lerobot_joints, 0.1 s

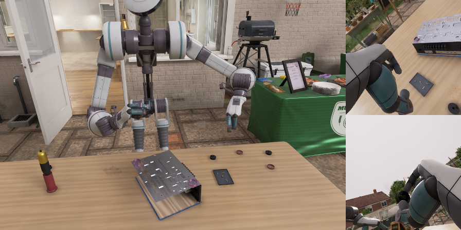R joints 9 19 -12 114 126 -39 -39, 524 -4 365, 0 100 0, 71 0 70, 14, tips 24 34 133, 26 82 135, 9 55 79. L joints 3 60 4 122 63 -66 1, 523 390 237, 0 -2 -100, -90 43 -1, 28, tips 24 -24 133, 25 -92 135, 9 -55 93. Torso joints 559. Base. Camera 1485 -25 782, -90 12 -42, 13 99 -1
{"right_j1.pos": 9.3, "right_j2.pos": 18.7, "right_j3.pos": -12.5, "right_j4.pos": 114.0, "right_j5.pos": 126.1, "right_j6.pos": -39.3, "right_j7.pos": -38.6, "right_grip.pos": 12, "right_thumb_x.pos": 24.3, "right_thumb_y.pos": 33.7, "right_thumb_z.pos": 133.5, "right_index_x.pos": 25.8, "right_index_y.pos": 81.5, "right_index_z.pos": 135.2, "right_middle_x.pos": 8.5, "right_middle_y.pos": 55.5, "right_middle_z.pos": 79.0, "left_j1.pos": 3.3, "left_j2.pos": 59.6, "left_j3.pos": 4.3, "left_j4.pos": 122.1, "left_j5.pos": 63.2, "left_j6.pos": -66.0, "left_j7.pos": 1.2, "left_grip.pos": 24, "left_thumb_x.pos": 24.1, "left_thumb_y.pos": -24.4, "left_thumb_z.pos": 133.2, "left_index_x.pos": 24.5, "left_index_y.pos": -91.8, "left_index_z.pos": 134.8, "left_middle_x.pos": 8.7, "left_middle_y.pos": -54.6, "left_middle_z.pos": 92.6, "t1.pos": 558.9, "forward.pos": 0.0, "left.pos": 0.0, "turn_left.pos": 0.0}

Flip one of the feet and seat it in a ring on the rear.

{"right_j1.pos": 9.4, "right_j2.pos": 18.8, "right_j3.pos": -12.5, "right_j4.pos": 114.0, "right_j5.pos": 126.2, "right_j6.pos": -39.3, "right_j7.pos": -38.6, "right_grip.pos": 0, "right_thumb_x.pos": 25.3, "right_thumb_y.pos": 40.7, "right_thumb_z.pos": 131.3, "right_index_x.pos": 26.9, "right_index_y.pos": 75.4, "right_index_z.pos": 132.7, "right_middle_x.pos": 8.5, "right_middle_y.pos": 55.7, "right_middle_z.pos": 79.3, "left_j1.pos": 3.9, "left_j2.pos": 57.8, "left_j3.pos": 4.7, "left_j4.pos": 122.1, "left_j5.pos": 67.1, "left_j6.pos": -65.3, "left_j7.pos": 1.9, "left_grip.pos": 24, "left_thumb_x.pos": 23.8, "left_thumb_y.pos": -23.7, "left_thumb_z.pos": 132.7, "left_index_x.pos": 24.2, "left_index_y.pos": -91.9, "left_index_z.pos": 134.8, "left_middle_x.pos": 8.8, "left_middle_y.pos": -54.6, "left_middle_z.pos": 92.7, "t1.pos": 558.9, "forward.pos": 0.1, "left.pos": -0.1, "turn_left.pos": 0.0}
